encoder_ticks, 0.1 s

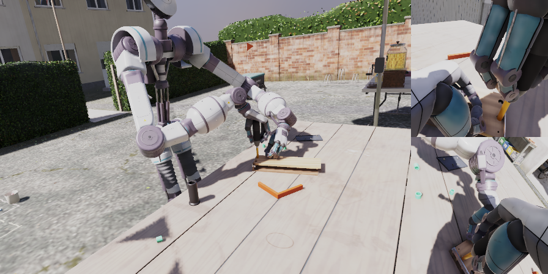R joints 38 24 -56 115 31 -80 19, 504 82 899, -6 -7 -100, 70 71 -9, 25, tips 18 35 152, 34 78 153, 10 83 153. L joints 41 44 -59 87 105 -50 -20, 550 97 805, -45 -45 -77, -71 71 0, 0, tips 24 -51 132, 28 -66 135, 9 -55 86. Torso joints 569. Base. Camera 1132 -1066 1352, -61 73 -31, 79 61 -11
2484,2316,1410,3354,2395,1137,2267,25,18,35,152,34,78,153,10,83,153,2511,2545,1379,3034,3237,1484,1818,0,24,-51,132,28,-66,135,9,-55,86,569,0,0,2048

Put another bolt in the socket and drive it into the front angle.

2481,2317,1408,3349,2387,1140,2269,10,24,63,144,32,69,151,8,70,148,2513,2545,1380,3034,3237,1483,1818,0,25,-51,132,28,-65,135,9,-55,85,568,0,0,2048
